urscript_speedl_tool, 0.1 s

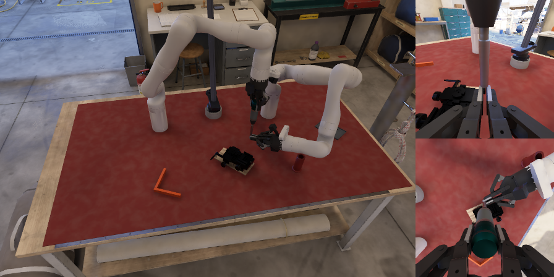R 209 750 953, 1 100 0, 50 0 -87, 34. L 229 951 943, -84 25 48, 50 0 87, 5. Camera 1093, 0 71 70, 100 0 0

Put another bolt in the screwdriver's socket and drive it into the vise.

speedl(in_tool([0.000, 0.000, 0.000, 0.00, 0.00, 0.00]), a=5) # right
rq_move(254) # right
speedl(in_tool([0.000, 0.000, 0.000, 0.00, 0.00, 0.00]), a=5) # left
rq_move(202) # left
